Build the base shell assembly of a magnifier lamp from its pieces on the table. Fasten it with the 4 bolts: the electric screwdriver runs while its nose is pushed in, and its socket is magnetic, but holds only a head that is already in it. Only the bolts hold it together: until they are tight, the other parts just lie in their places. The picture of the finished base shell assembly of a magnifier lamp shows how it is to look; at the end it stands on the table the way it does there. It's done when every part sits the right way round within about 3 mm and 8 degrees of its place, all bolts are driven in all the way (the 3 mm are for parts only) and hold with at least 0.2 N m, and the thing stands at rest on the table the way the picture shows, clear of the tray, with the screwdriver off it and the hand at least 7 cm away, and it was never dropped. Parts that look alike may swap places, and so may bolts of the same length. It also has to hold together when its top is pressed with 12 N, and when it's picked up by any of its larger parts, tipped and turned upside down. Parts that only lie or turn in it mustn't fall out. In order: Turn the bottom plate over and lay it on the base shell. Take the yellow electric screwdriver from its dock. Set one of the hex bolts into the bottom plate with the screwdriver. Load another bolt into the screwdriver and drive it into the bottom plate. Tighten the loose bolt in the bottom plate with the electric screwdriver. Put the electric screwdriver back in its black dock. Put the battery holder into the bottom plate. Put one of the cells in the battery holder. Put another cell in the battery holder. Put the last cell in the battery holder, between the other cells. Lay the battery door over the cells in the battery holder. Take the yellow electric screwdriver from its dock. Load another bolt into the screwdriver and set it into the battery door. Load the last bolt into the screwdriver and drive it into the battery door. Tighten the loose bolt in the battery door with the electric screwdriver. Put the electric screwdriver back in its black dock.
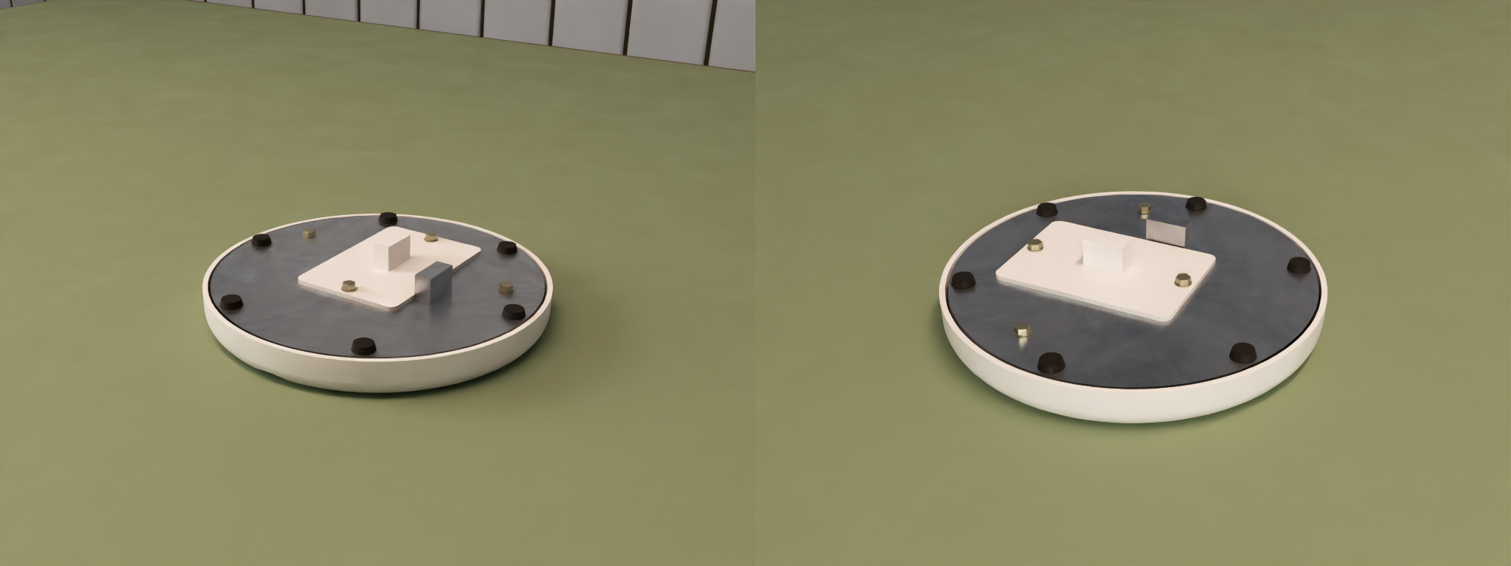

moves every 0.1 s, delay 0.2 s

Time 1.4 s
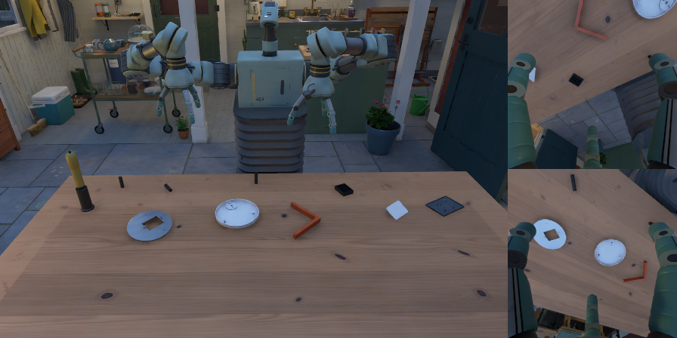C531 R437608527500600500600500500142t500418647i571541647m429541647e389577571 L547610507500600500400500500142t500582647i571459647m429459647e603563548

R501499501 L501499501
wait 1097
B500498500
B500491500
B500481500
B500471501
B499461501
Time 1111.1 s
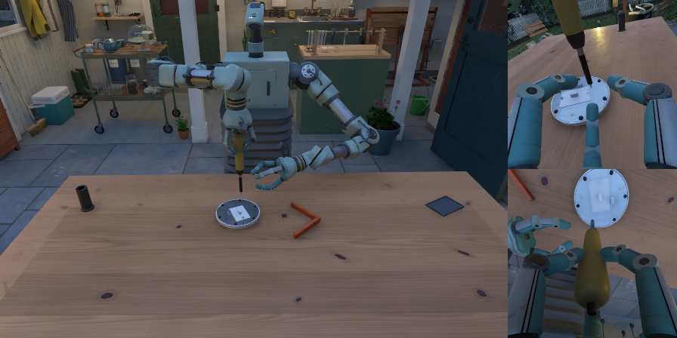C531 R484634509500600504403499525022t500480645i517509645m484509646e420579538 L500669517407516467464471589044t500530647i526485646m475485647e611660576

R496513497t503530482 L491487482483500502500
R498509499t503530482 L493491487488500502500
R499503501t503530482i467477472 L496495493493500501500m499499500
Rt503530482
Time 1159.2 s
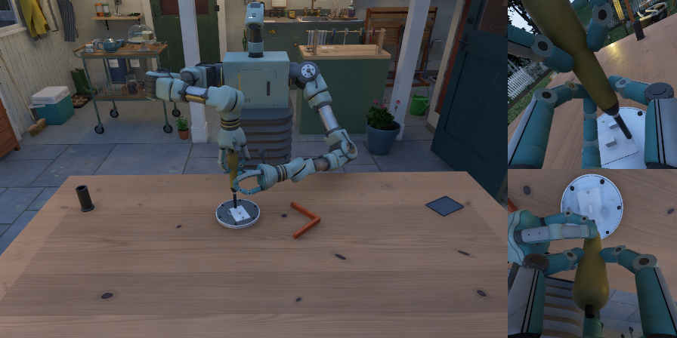C531 R478648503501600504403500525022t500480645i516509644m484509646e418587536 L481663500406500465465500594018t500530646i508493643m493492643e588669566

Rt502529482m528482479 Lm506525489
Rt502529482
Rt502529482i468477473
Rt502529482 Lm506525488
Rt502529482
Rt502529482
Rt502529482
Rt502529482
Rt502529482
Rt502529482
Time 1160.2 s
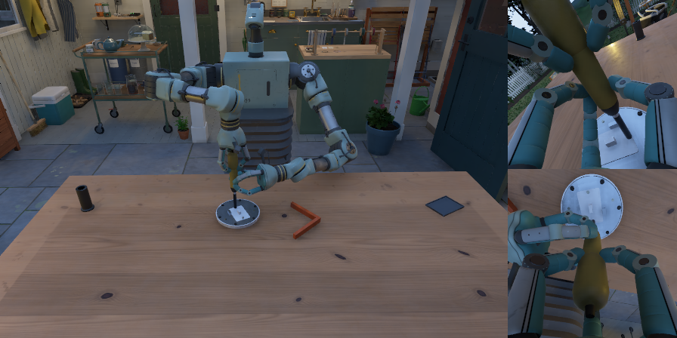C531 R478649503501600504403500525022t500480645i516509644m484509646e418587536 L481663500406500465465500594018t500530646i508493643m493492643e588669566

Rt502529482
Rt502529482
Rt502529482
Rt502529482m529483479
Rt502529482
Rt502529482 L500498503
Rt502529482i469477474
R499501500t502529482 L500497503
R499500500t502529482 Lt500465481i494522489m504523490
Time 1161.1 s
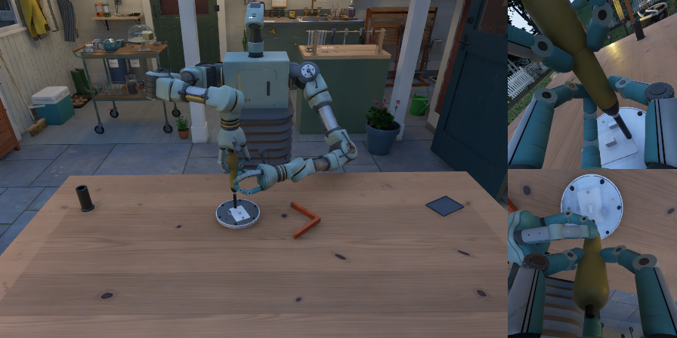C531 R478649503501600504403500525022t500480645i516509644m484509646e418587536 L481663500406500465465500594018t500530646i508493643m493492643e588669566

Rt502529482 L500497503t500468484i496520491m502521492
R499499500t502529482 L500497503t500479491i496512495m502513495
Rt502529482 L500497503t500495498i499503499m500504499
R499499500t502529482 Lt500501500i501500500m499500500
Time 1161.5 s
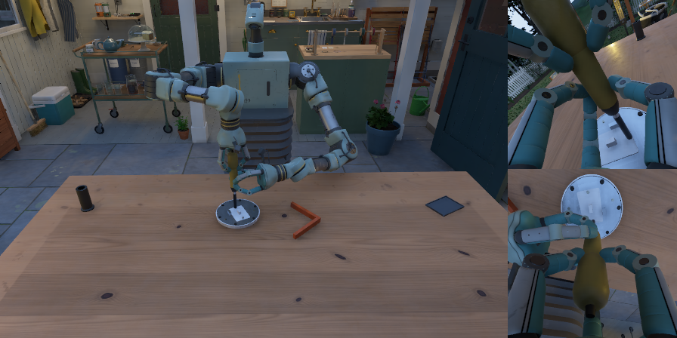C531 R478648503501600504403500525022t500480645i516509644m484509646e418587536 L481662500406500465465500594019t500530646i508492643m493492643e588669566

R499500501500500500500t502529482 Lt500502500i502500500m498500500
R499499501500499500500t502529482 L501498504t500503500i504500500m497500500
R499499501500496500500t502529482 L508497506t500505500i508498501m493498501
R499498501500495500500t502529482i470477475 L516497508t500511500i523491502m476491502
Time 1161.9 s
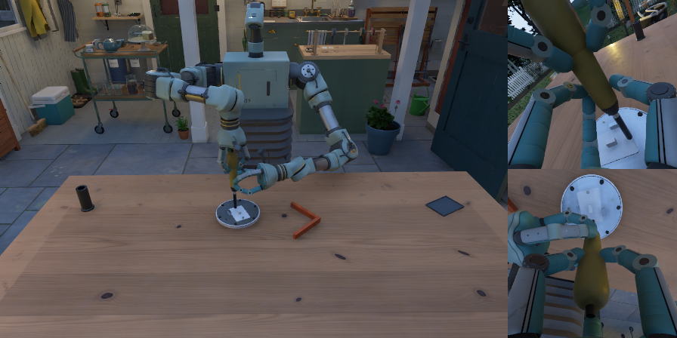C531 R478648503501600504403500526022t500480645i516509644m484509646e418587536 L481662500406500465465500594024t500533646i509490643m492490644e589669566

R499497501500499500500t502529482 L525498511t500508500i526490502m473489501
R500497501500504500500t502529482 L529499512t500502500i518493501m480493501
R500497501500508500500t502529482i469477474 L528499512t500497501i506498501m493498501
R500497501500508500500t502529482 L522499510t500495501m500501501
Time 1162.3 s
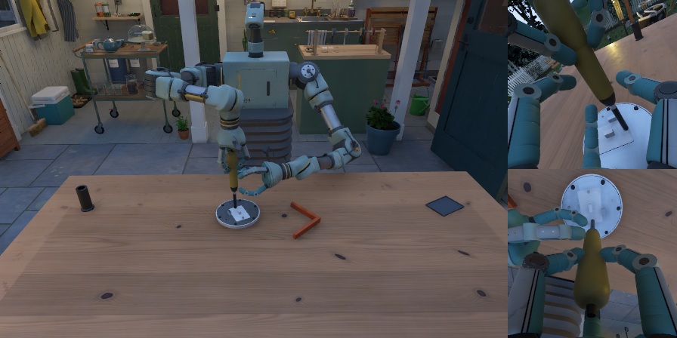C531 R478648503501600504403500522022t500480645i517509645m484509646e418586536 L486662502406500466466500594059t500542646i530482646m470481645e592669568

R500497502500503500500t502529482 L513499507i498501501m502501501
R500496502500497500500t502529482 Lt500498500
R500496502500492500500t502529482
R500496501500492500500t502529482
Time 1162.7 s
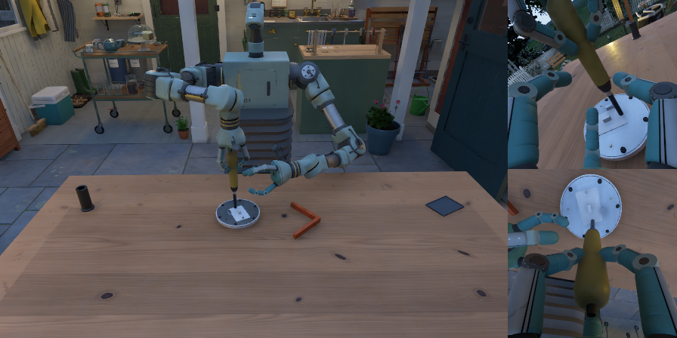C531 R478648503501600504404499529022t500480645i517509645m484509646e418587536 L493662505406500465465500594059t500537647i533481646m467481647e599669574

R500496501500497500500t502529482
R500495501499503500500t502529482
R500495501499508500500t502529482
R499495501500508500500t502529482
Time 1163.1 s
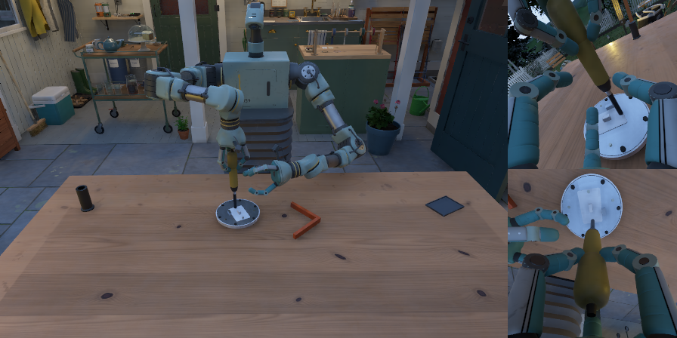C531 R478648502500600504403499522022t500480645i517509645m484509646e418586536 L493662505406500466466500594058t500537647i532482647m468481647e599669574

R499497501500503500500t502529482
R499498501500497500500t502529482
R500498502500492500500t502529482
R500496502500492500500t502529482
